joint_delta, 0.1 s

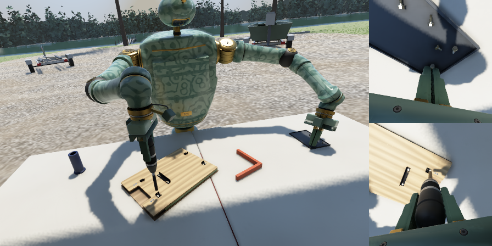R joints 88 23 -66 67 119 -130 14, 610 -180 200, 0 -1 -100, 95 -30 0, 35. L joints 65 76 -82 74 132 -66 -59, 461 511 19, 17 -34 -93, 88 47 0, 2. Torso joints 279. Base. Camera 1126 -124 534, -89 10 -44, 15 98 -9

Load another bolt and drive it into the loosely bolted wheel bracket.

R500502501505500501502465 L507514502524490499524498 B500500500
